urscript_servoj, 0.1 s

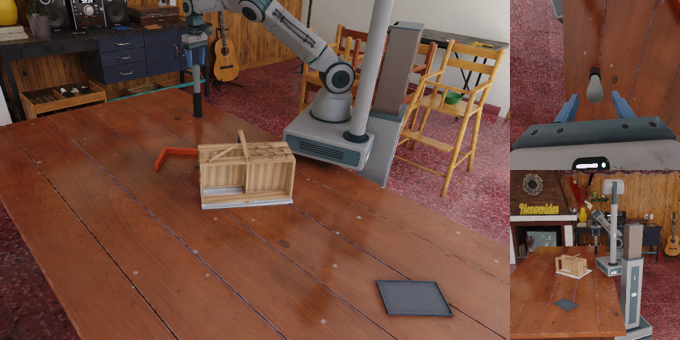R joints -30 50 -53 72 39 76 -12, 672 21 245, 0 0 -100, 16 99 0, 62. Torso joints 505. Base. Camera -252 1337 679, 36 -77 -52, -89 -45 4
servoj([-0.5230, 0.8740, -0.9303, 1.2514, 0.6844, 1.3338, -0.2140])
rq_move(112)
set_torso([0.505])
set_base([0.000, 0.000, 0.0000])

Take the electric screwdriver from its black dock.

servoj([-0.5236, 0.9020, -0.9134, 1.2945, 0.7068, 1.2715, -0.2449])
rq_move(140)
set_torso([0.504])
set_base([0.000, 0.000, -0.0002])
